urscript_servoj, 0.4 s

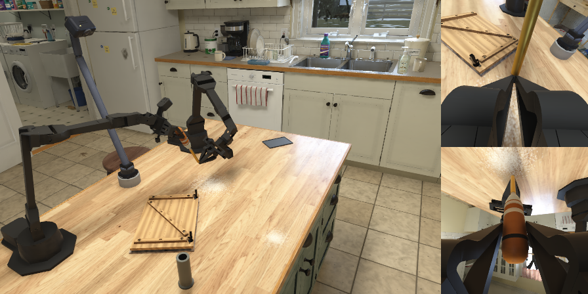R joints 68 11 83 -3 31 -1, 282 67 271, 33 75 -58, -93 36 -7, 31. L joints 28 16 108 60 72 71, 321 140 119, -40 -72 -57, -91 39 14, 2. Camera 1051 -849 784, -48 76 -44, 86 51 -5
servoj([1.1900, 0.1903, 1.4569, -0.0602, 0.5397, -0.0108]) # right
rq_move(136) # right
servoj([0.4914, 0.2750, 1.8849, 1.0475, 1.2628, 1.2315]) # left
rq_move(248) # left

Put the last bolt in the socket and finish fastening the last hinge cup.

servoj([1.1959, 0.1903, 1.4565, -0.0743, 0.5405, 0.0095]) # right
rq_move(152) # right
servoj([0.4932, 0.2726, 1.8844, 1.0473, 1.2626, 1.0763]) # left
rq_move(255) # left
